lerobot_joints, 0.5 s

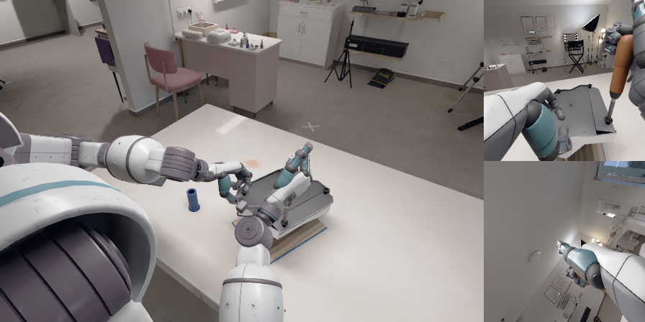R joints 5 27 -19 124 96 32 2, 601 -174 411, 76 56 31, 48 -82 30, 0, tips 84 118 98, 32 61 94, 7 60 89. L joints 51 36 -70 129 12 -74 94, 525 -73 232, 12 -46 -88, -99 -5 -11, 3, tips 24 -41 133, 27 -75 136, 9 -54 93. Torso joints 560. Base. Camera 16 -441 884, 63 46 -63, 58 -81 -1
{"right_j1.pos": 4.5, "right_j2.pos": 26.9, "right_j3.pos": -19.1, "right_j4.pos": 124.1, "right_j5.pos": 96.3, "right_j6.pos": 32.4, "right_j7.pos": 2.4, "right_grip.pos": 0, "right_thumb_x.pos": 83.7, "right_thumb_y.pos": 117.9, "right_thumb_z.pos": 98.3, "right_index_x.pos": 31.7, "right_index_y.pos": 60.6, "right_index_z.pos": 94.0, "right_middle_x.pos": 6.7, "right_middle_y.pos": 59.8, "right_middle_z.pos": 88.9, "left_j1.pos": 51.4, "left_j2.pos": 36.3, "left_j3.pos": -70.2, "left_j4.pos": 129.5, "left_j5.pos": 12.5, "left_j6.pos": -74.3, "left_j7.pos": 93.5, "left_grip.pos": 3, "left_thumb_x.pos": 24.3, "left_thumb_y.pos": -41.1, "left_thumb_z.pos": 133.3, "left_index_x.pos": 26.6, "left_index_y.pos": -75.3, "left_index_z.pos": 135.6, "left_middle_x.pos": 8.8, "left_middle_y.pos": -54.0, "left_middle_z.pos": 92.7, "t1.pos": 559.9, "forward.pos": 0.0, "left.pos": 0.0, "turn_left.pos": 0.0}

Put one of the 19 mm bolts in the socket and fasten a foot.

{"right_j1.pos": 4.2, "right_j2.pos": 26.9, "right_j3.pos": -19.2, "right_j4.pos": 123.8, "right_j5.pos": 95.7, "right_j6.pos": 32.4, "right_j7.pos": 2.7, "right_grip.pos": 0, "right_thumb_x.pos": 82.8, "right_thumb_y.pos": 118.2, "right_thumb_z.pos": 98.5, "right_index_x.pos": 31.8, "right_index_y.pos": 60.9, "right_index_z.pos": 90.8, "right_middle_x.pos": 6.9, "right_middle_y.pos": 61.3, "right_middle_z.pos": 85.8, "left_j1.pos": 51.3, "left_j2.pos": 36.3, "left_j3.pos": -70.2, "left_j4.pos": 129.5, "left_j5.pos": 12.4, "left_j6.pos": -74.3, "left_j7.pos": 93.5, "left_grip.pos": 3, "left_thumb_x.pos": 24.3, "left_thumb_y.pos": -40.6, "left_thumb_z.pos": 133.2, "left_index_x.pos": 26.6, "left_index_y.pos": -75.2, "left_index_z.pos": 135.5, "left_middle_x.pos": 8.8, "left_middle_y.pos": -54.0, "left_middle_z.pos": 92.8, "t1.pos": 560.1, "forward.pos": 0.0, "left.pos": -0.1, "turn_left.pos": 0.0}
